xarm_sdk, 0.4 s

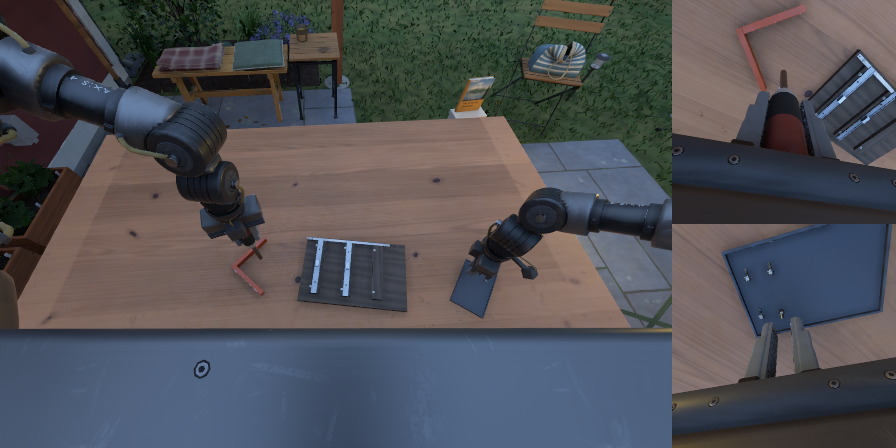R 380 -399 39, 0 0 -100, -84 54 0, 16. L 393 208 213, 1 0 -100, 34 -94 0, 31. Base. Head 0 60. Camera 117 0 754, 50 0 -87, 0 -100 0
right.set_servo_cartesian([380.0, -398.6, 39.3, -180.0, -0.2, -122.7])
right.set_gripper_position(124)
left.set_servo_cartesian([393.0, 208.1, 213.1, 179.9, -0.7, 20.0])
left.set_gripper_position(243)
base.move(0.0, 0.0, 0.0)
head.move(-0.1, 60.0)

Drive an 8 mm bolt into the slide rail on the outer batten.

right.set_servo_cartesian([379.3, -398.7, 39.3, -180.1, -0.3, -122.6])
right.set_gripper_position(94)
left.set_servo_cartesian([392.7, 207.8, 214.0, 179.9, -0.8, 20.0])
left.set_gripper_position(80)
head.move(0.0, 60.0)
